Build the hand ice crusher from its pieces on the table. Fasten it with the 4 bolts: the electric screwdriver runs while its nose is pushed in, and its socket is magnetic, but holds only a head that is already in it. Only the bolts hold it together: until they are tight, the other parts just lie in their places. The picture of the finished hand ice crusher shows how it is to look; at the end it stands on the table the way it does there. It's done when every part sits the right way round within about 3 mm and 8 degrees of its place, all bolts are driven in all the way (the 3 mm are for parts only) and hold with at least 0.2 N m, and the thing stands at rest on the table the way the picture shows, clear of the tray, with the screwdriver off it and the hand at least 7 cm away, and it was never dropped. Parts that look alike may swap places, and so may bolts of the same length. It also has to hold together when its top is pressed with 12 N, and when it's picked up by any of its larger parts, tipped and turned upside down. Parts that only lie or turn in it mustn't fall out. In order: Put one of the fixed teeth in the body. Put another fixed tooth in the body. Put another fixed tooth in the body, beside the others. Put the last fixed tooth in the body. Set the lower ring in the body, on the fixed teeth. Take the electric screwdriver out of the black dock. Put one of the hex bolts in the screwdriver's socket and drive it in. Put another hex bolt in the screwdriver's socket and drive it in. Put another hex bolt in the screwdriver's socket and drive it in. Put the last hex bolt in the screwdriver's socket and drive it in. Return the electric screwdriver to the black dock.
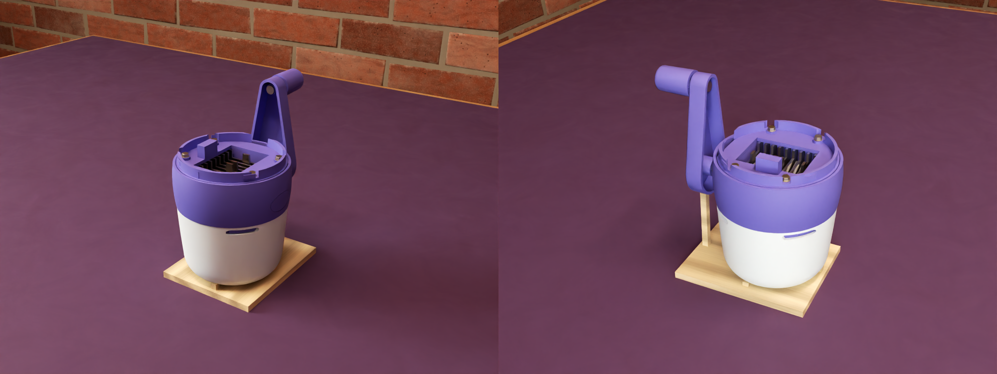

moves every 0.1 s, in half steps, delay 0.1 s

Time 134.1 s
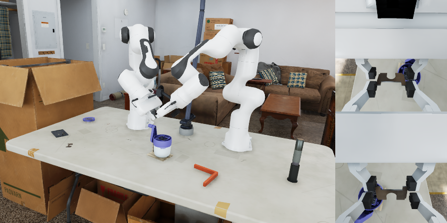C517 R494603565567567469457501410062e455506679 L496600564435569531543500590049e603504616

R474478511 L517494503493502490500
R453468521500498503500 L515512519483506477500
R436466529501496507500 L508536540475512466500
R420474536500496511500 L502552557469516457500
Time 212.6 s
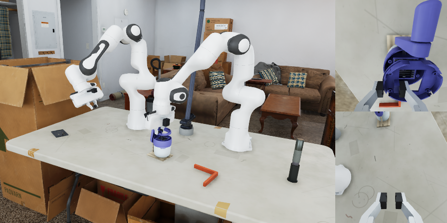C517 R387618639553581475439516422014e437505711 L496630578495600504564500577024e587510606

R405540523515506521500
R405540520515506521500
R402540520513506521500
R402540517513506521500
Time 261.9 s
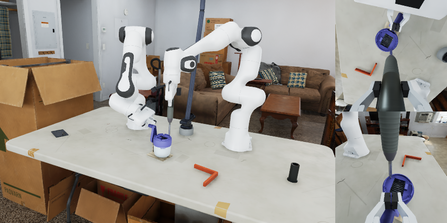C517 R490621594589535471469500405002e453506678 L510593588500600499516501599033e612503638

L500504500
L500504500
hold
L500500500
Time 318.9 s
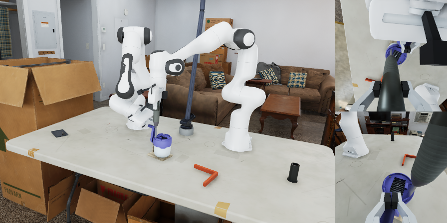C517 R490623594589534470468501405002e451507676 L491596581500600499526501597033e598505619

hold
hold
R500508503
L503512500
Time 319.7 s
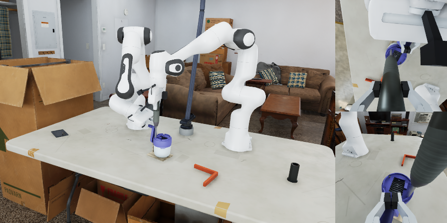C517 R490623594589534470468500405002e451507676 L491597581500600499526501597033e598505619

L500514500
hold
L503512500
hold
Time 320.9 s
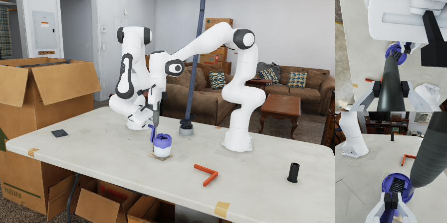C517 R490623594589534470468500405002e451507676 L491597581500600499526501597033e598505619

L500512500
hold
hold
hold
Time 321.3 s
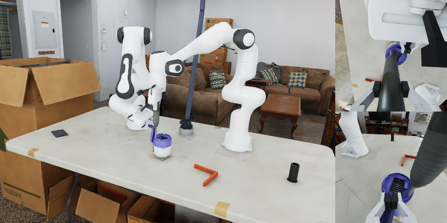C517 R490623594589534470468500405002e451507676 L491597581500600499526501597033e597505619

hold
L503512500
hold
L501512499
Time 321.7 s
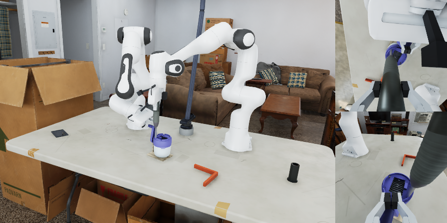C517 R490623594589534470468500405002e451507676 L491597581499600499526501597033e598505619

L500512500
hold
hold
hold
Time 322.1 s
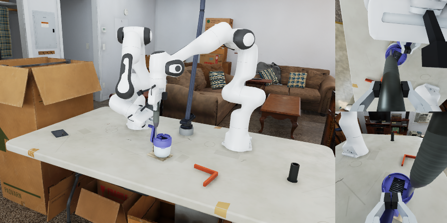C517 R490623594589534470468500405002e451507676 L491597581500600499526501597033e597505619

L501512499
hold
hold
L501512501
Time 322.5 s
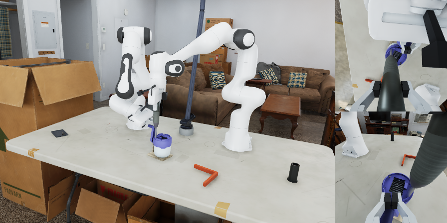C517 R490623594589534470468500405002e451507676 L491598581500600500525500597033e597505619

hold
hold
hold
hold
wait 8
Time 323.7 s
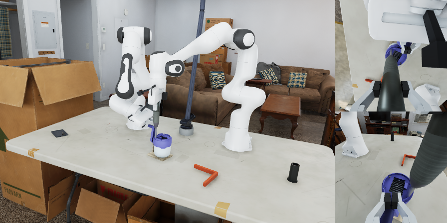C517 R490623594589534470468500405002e451507676 L491598581500600499526501597033e597505619

hold
hold
hold
hold
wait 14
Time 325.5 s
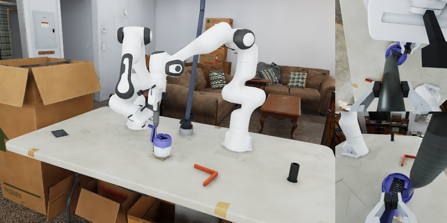C517 R490623594589534470468500405002e451507676 L491598581499600499526501597033e597505619

hold
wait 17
L501506499
L501494499
L501480499
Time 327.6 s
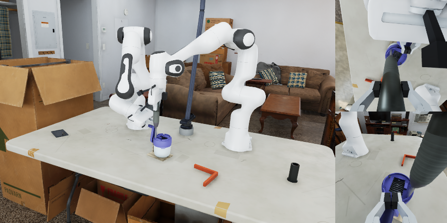C517 R490623594589534470468500405002e451507676 L491597581499600499526501597033e598505619

L500474500
L500460500
L499448501
R500502503 L497444500
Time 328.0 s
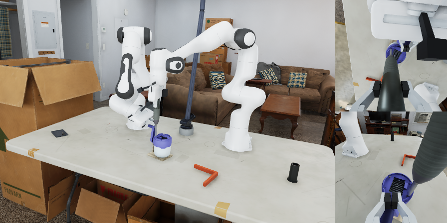C517 R490623594589534470468500405002e451507676 L491591581499600499526501597033e600504622

R497486503 L499456499
R486472506 L499472499
R466462511 L500486500
R442468521508502500514
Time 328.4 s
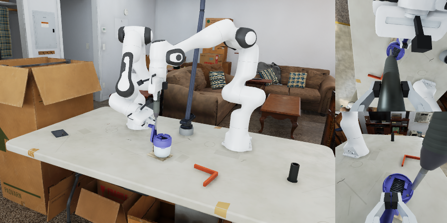C517 R487619595589535470468500405002e453505682 L491583581499600499526501597033e601504623

R422478529518506502500
R408492534531512503500
R405508537542516503500
R406518539548520503500
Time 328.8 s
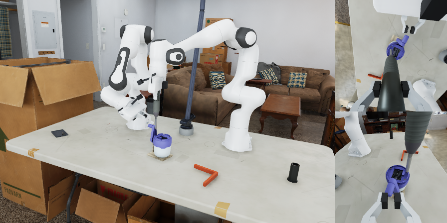C517 R471616601586541470462515409016e453503690 L491583581499600499526501597033e601504623

R405520537548522506500
R405520537548524506500
R402520537547526508500
R403520539547528508500
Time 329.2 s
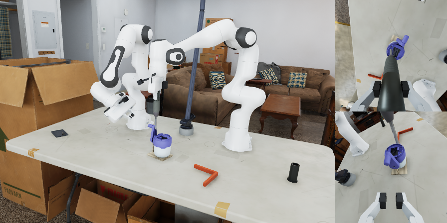C517 R451620609580553473447543427016e451503693 L491583581499600499526501597033e601504623

R402518537545528509500
R402520537545530509500
R402520537544532507500
R403520539542534509500
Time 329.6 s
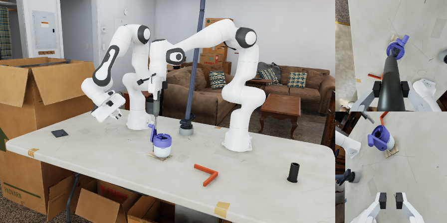C517 R428624618570567476430560462016e448503693 L491583581499600499526501597033e601504623

R402520540541534510500
R403520539538536510500
R402520537538538510500
R403520536538538510500
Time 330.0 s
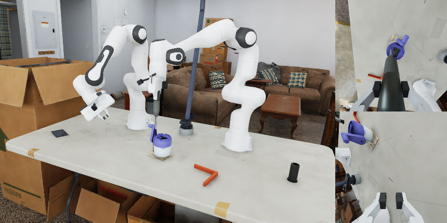C517 R410627626561576479422562495016e443504692 L491583581499600499526501597033e601504623

R402520537537538512500
R403520539534540512500
R403520539532542513500
R402520537530544513500
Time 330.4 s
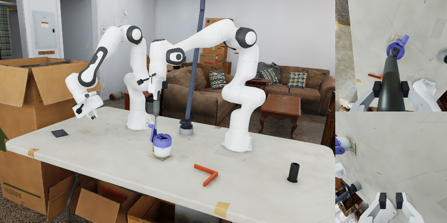C517 R390631634550585483422553533016e437505690 L491583581499600499526501597033e601504623

R402520537528544514500
R402520537528544514500
R402520537525546514500
R403520539524546516500
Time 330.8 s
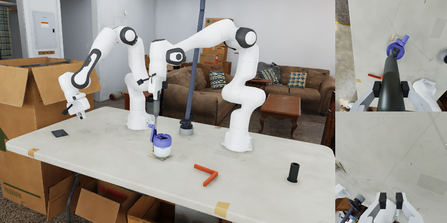C517 R370635642537592488434535566016e429508687 L491583581499600499526501597033e601504623

R403520539522546517500
R402520537520548517500
R402522537518550519500
R409532536518552519500
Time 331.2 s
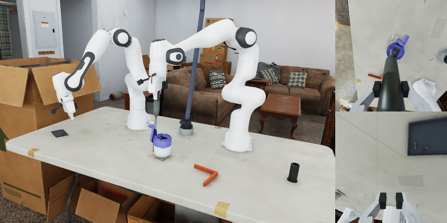C517 R350639650523597492459517590016e421512684 L491583581499600499526501597033e601504623

R421550530517554520500
R440564522514554520500
R465570512511548520500e459536467
R483562505507536516500
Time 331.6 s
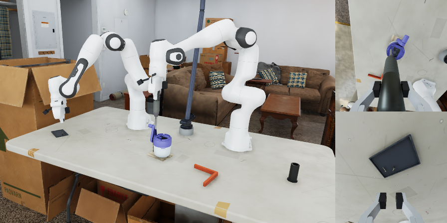C517 R335649656508600497495503600016e412519677 L491583581499600499526501597033e601504623

R494550503504524513500
R499530499503512509500
R501514499501504504500
hold
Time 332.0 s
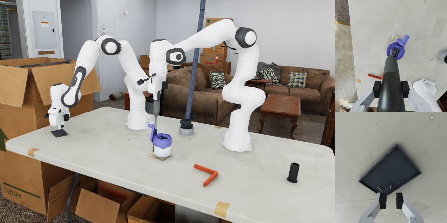C517 R334658656501600500511500599016e408523674 L491583581499600499526501597033e601504623

hold
hold
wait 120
R500504500500500500495
R500516500
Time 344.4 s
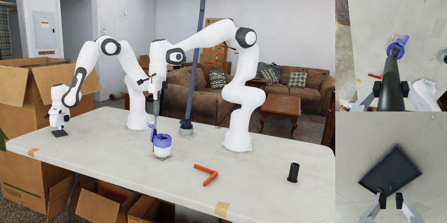C517 R334659656500600500511500599016e408523673 L491583581499600499526501597033e601504623

R500526500500498500500
R500528500500498500505
R501524499
R501520499
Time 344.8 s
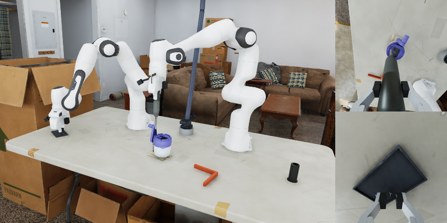C517 R334664656501600500510500600013e405526672 L491583581499600499526501597033e601504623

R500516500
hold
hold
hold
